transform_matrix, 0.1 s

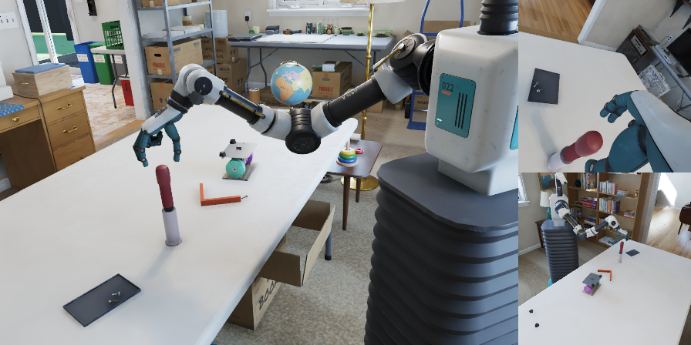R 588 -441 258, 6 5 -100, 100 -2 6, 64, tips 15 7 125, 24 86 126, 6 86 126, -10 40 66, -21 39 59. Base. Camera 699 590 682, -31 -85 -43, -93 36 -4
matrix: 0.020 0.998 0.057 0.588 0.999 -0.023 0.046 -0.441 0.047 0.056 -0.997 0.258; gripper: 0.064; thumb: 0.015 0.007 0.125; index: 0.024 0.086 0.126; middle: 0.006 0.086 0.126; ring: -0.010 0.040 0.066; little: -0.021 0.039 0.059
base: 0.000 0.000 0.000

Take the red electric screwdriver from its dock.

matrix: 0.004 0.998 0.061 0.589 0.999 -0.007 0.044 -0.439 0.044 0.060 -0.997 0.227
